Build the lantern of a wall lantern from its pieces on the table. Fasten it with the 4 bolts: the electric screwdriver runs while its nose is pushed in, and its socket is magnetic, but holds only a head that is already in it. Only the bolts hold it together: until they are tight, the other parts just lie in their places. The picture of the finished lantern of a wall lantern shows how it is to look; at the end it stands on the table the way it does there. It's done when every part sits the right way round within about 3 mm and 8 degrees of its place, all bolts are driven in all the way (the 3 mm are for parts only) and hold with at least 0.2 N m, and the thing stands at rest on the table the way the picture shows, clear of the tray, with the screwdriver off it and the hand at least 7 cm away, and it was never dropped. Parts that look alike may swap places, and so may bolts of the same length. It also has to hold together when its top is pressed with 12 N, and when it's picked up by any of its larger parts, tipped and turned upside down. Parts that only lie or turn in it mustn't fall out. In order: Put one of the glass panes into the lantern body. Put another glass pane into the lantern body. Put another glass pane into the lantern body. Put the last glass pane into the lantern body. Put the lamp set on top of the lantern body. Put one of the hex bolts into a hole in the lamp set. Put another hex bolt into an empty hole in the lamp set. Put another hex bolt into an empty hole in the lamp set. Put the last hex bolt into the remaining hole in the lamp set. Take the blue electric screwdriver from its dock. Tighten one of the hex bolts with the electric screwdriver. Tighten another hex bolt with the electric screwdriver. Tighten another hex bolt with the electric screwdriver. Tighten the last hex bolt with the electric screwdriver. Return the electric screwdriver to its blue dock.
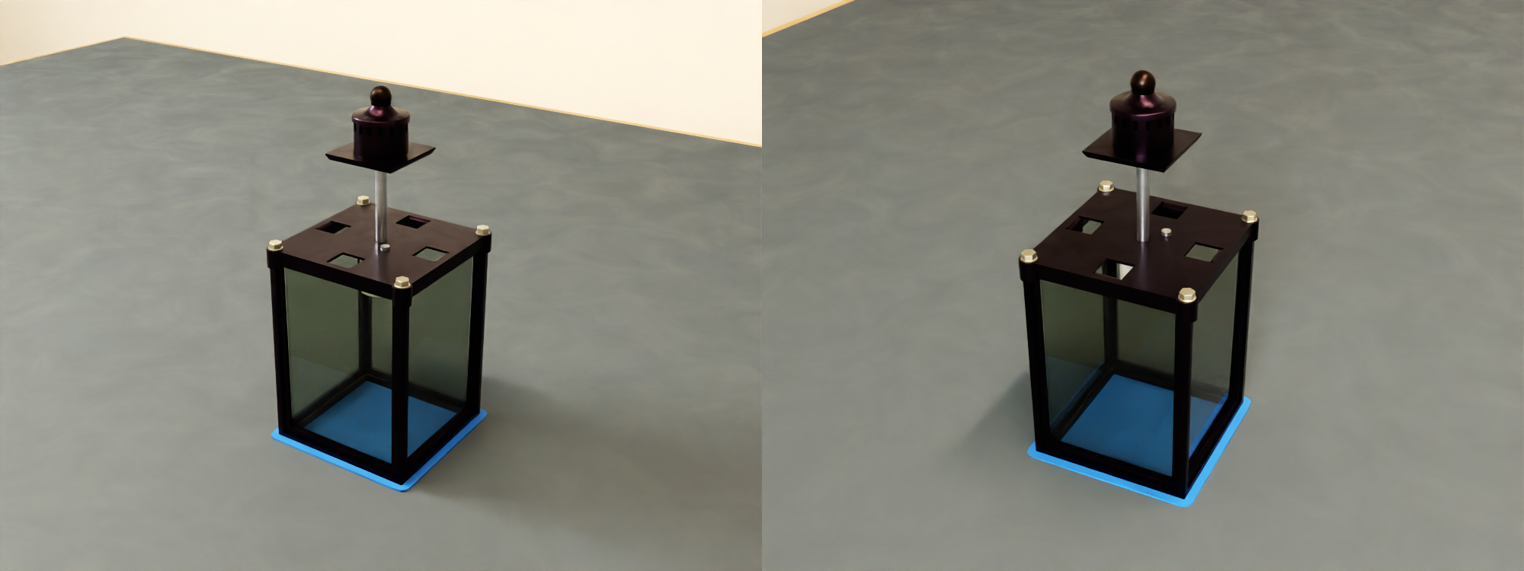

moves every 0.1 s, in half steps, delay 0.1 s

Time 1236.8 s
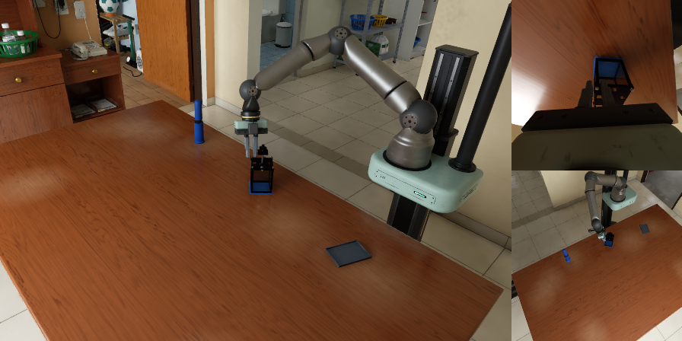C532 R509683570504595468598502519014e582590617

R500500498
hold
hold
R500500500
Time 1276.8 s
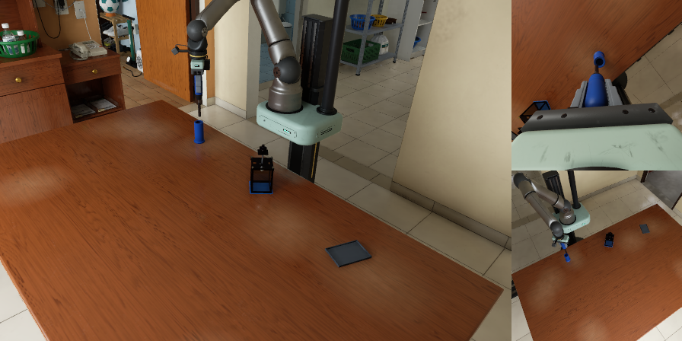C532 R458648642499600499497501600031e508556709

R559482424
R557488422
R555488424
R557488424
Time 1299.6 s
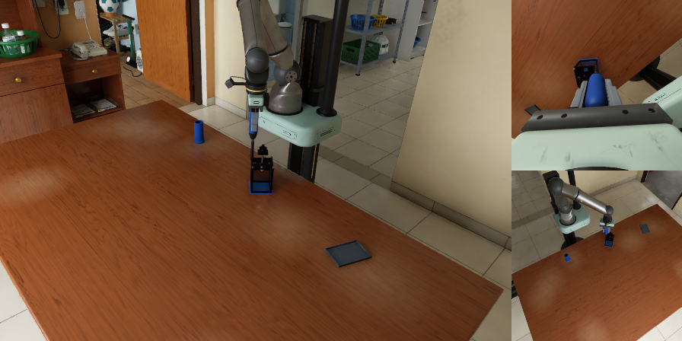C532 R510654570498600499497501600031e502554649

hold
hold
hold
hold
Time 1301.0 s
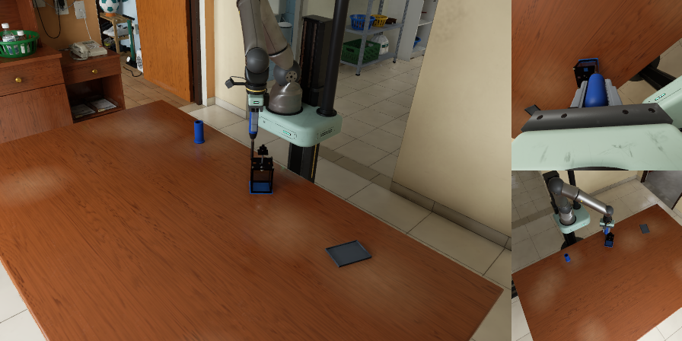C532 R510654570498600499497501600031e502554649

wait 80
R500504500
R500506500
hold
R500506500
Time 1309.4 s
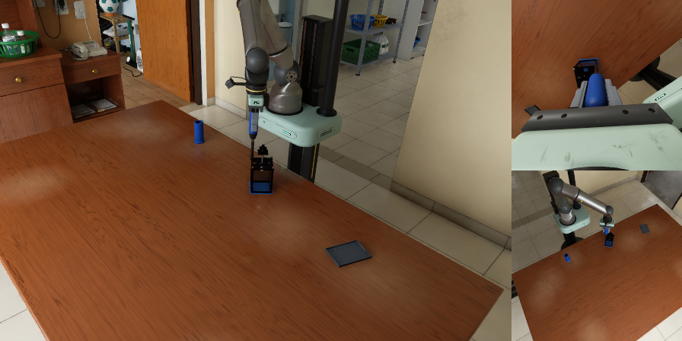C532 R510654570498600499497501600031e502554649

R500508500
hold
hold
R500506500
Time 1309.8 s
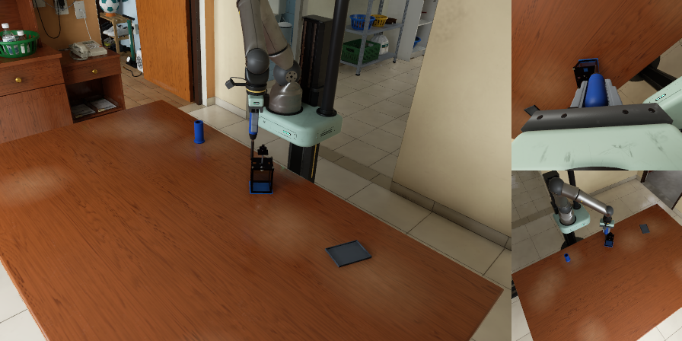C532 R510654570498600499497501600031e502554649

R500508500
hold
hold
hold
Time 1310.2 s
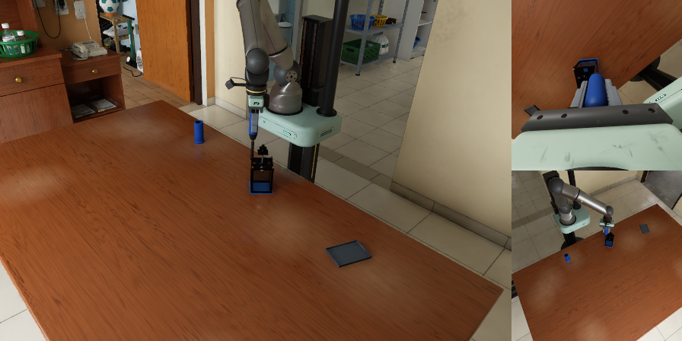C532 R510655570498600499497501600031e501554649

R500508500
hold
hold
hold
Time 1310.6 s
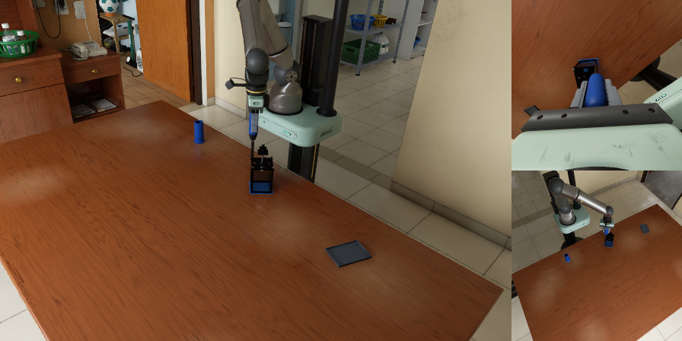C532 R510655570498600499497501600031e501554649

hold
R500508500
hold
hold
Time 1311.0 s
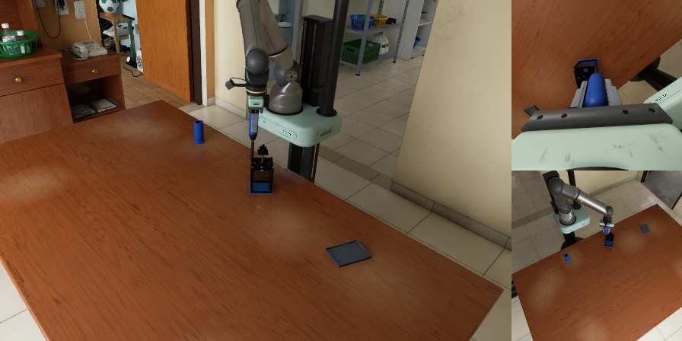C532 R510655570498600499497501600031e501554649

hold
hold
hold
R500508500
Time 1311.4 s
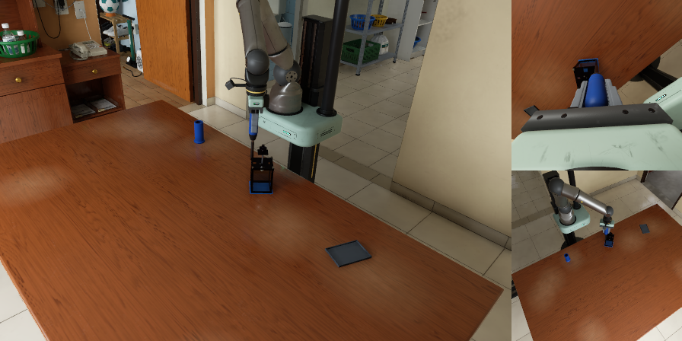C532 R510655570498600499497501600031e501554649

hold
hold
hold
hold
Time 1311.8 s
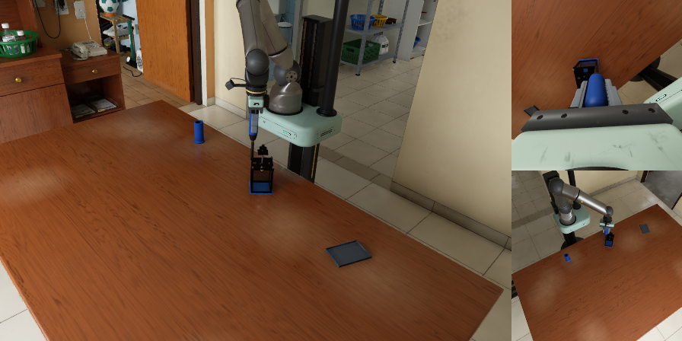C532 R510655570498600499497501600031e501554649

hold
hold
R500508500
hold
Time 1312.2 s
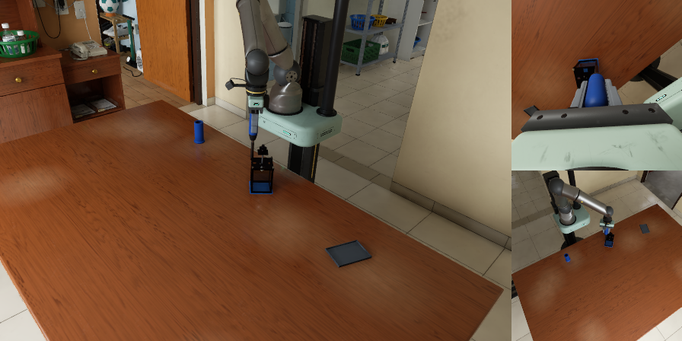C532 R510655570498600499497501600031e501554649

hold
hold
hold
hold
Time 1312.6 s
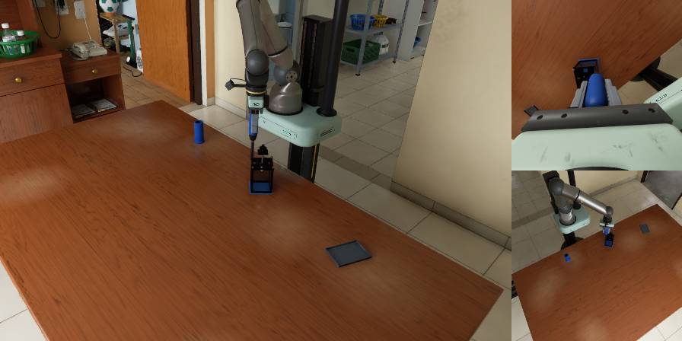C532 R510655570498600499496501600031e501554649

hold
R500508500500500500500
hold
hold
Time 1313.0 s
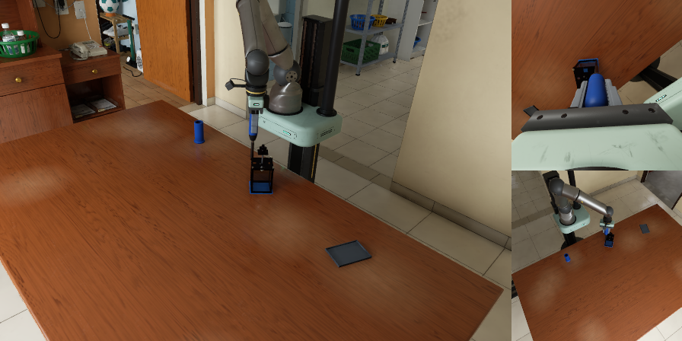C532 R510655570498600499497501600031e501555649

hold
hold
hold
hold
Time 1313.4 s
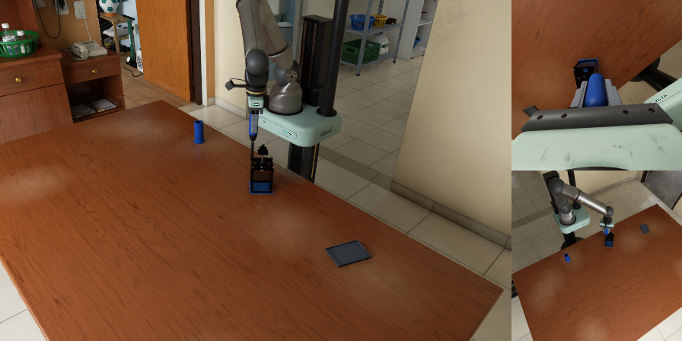C532 R510655570498600499497501600031e501555649

hold
hold
hold
hold
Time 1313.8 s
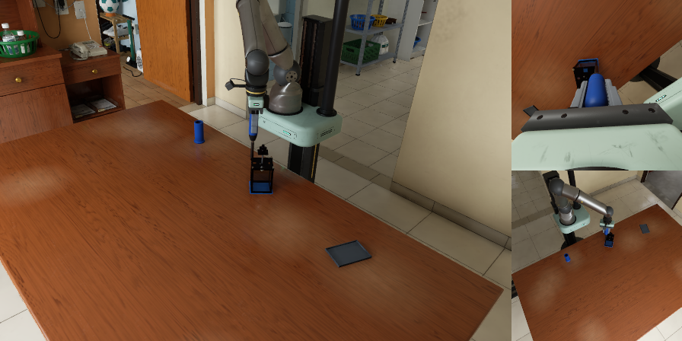C532 R510655570498600499497501600031e501555649

hold
hold
hold
hold
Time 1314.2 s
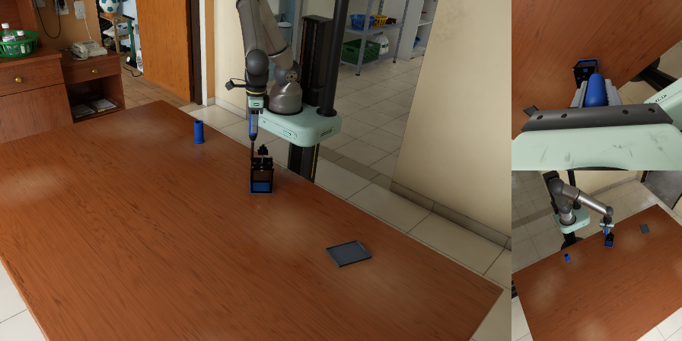C532 R510655570498600499497501600031e501555649

hold
hold
hold
Re594468481
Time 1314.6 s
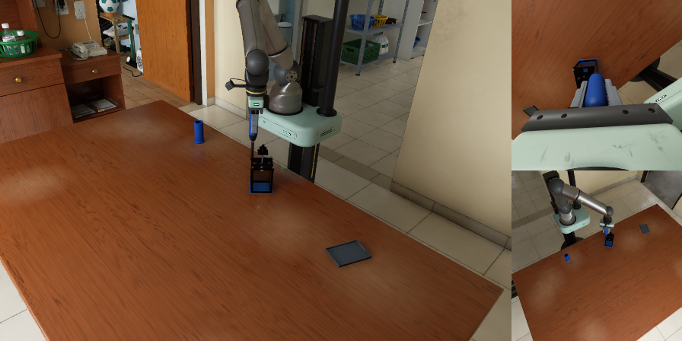C532 R510655570498600499497501600031e501555649

hold
hold
hold
hold
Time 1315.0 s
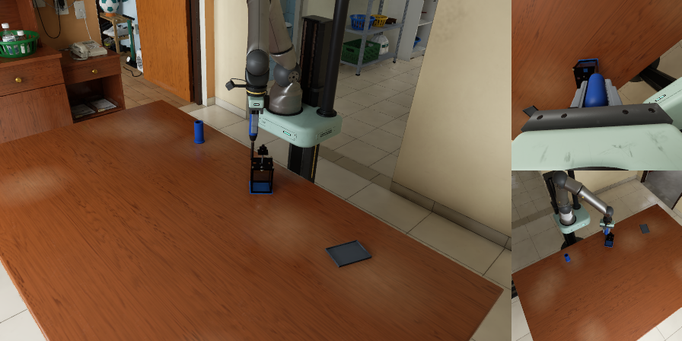C532 R510655570499600499497501600031e513550647

hold
hold
hold
hold
